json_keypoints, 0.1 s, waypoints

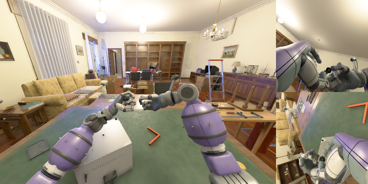R 596 11 406, 0 100 0, 64 0 -76, 4, tips 17 32 106, 18 59 107, 7 43 69, -10 41 61. L 604 26 402, -2 -100 3, -77 0 -64, 15, tips 17 -26 106, 17 -68 108, 6 -44 74, -10 -40 66. Base. Head 1 19. Camera 179 3 596, 95 2 -32, 2 -100 0
{"right": {"points": [596.2, -108.8, 405.9, 587.9, 11.1, 415.4, 603.6, 11.2, 396.8], "thumb": [17.3, 31.9, 106.2], "index": [18.4, 59.1, 107.4], "middle": [6.6, 43.3, 68.6], "ring": [-10.0, 41.4, 60.5]}, "left": {"points": [606.4, 145.6, 398.4, 590.5, 25.6, 390.6, 617.4, 25.7, 413.1], "thumb": [17.0, -25.6, 106.4], "index": [17.4, -67.8, 107.7], "middle": [6.4, -43.6, 74.2], "ring": [-9.7, -40.5, 65.9]}, "base": [0.0, 0.0, 0.000], "head": [0.024, 0.330]}

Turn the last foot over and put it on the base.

{"right": {"points": [596.2, -109.8, 405.4, 588.3, 10.2, 414.6, 603.2, 10.3, 396.9], "thumb": [16.9, 32.2, 106.0], "index": [18.6, 57.7, 106.7], "middle": [6.6, 43.4, 68.5], "ring": [-9.9, 41.3, 60.8]}, "left": {"points": [607.0, 138.2, 396.1, 588.5, 18.3, 392.7, 615.5, 18.7, 415.3], "index": [17.3, -67.0, 107.7], "middle": [6.5, -43.6, 74.3], "ring": [-9.7, -40.5, 66.0]}, "base": [0.4, 0.3, 0.000], "head": [0.015, 0.332]}
